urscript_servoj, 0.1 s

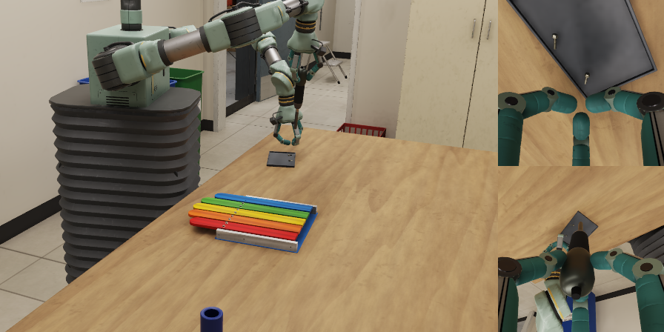R joints 110 5 -90 64 -100 110 16, 538 57 1087, -5 22 -97, -99 -16 2, 28, tips 0 -26 144, 18 9 143, -18 10 143. L joints 103 41 -128 105 -116 65 -134, 519 254 805, 17 2 -99, -99 5 -16, 12, tips 0 14 133, 12 -7 133, -12 -7 132. Torso joints 310. Base. Camera 596 -1707 1421, -11 93 -34, 99 13 2
servoj([1.9210, 0.0868, -1.5677, 1.1098, -1.7374, 1.9227, 0.2812]) # right
rq_move(204) # right
set_thumb([0.000, -0.026, 0.144]) # right
set_index([0.018, 0.009, 0.143]) # right
set_middle([-0.018, 0.010, 0.143]) # right
servoj([1.8022, 0.7148, -2.2417, 1.8320, -2.0276, 1.1387, -2.3433]) # left
rq_move(234) # left
set_thumb([0.000, 0.014, 0.133]) # left
set_index([0.012, -0.007, 0.133]) # left
set_middle([-0.012, -0.007, 0.132]) # left
set_torso([0.310])
set_base([0.000, 0.000, 0.0000])

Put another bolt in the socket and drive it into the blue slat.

servoj([1.9222, 0.0875, -1.5669, 1.1098, -1.7368, 1.9233, 0.2808]) # right
rq_move(231) # right
set_thumb([-0.001, -0.009, 0.137]) # right
set_index([0.006, 0.000, 0.136]) # right
set_middle([-0.002, -0.003, 0.133]) # right
servoj([1.7940, 0.7123, -2.2421, 1.8335, -2.0367, 1.1343, -2.3322]) # left
rq_move(233) # left
set_base([0.000, 0.000, 0.0004])
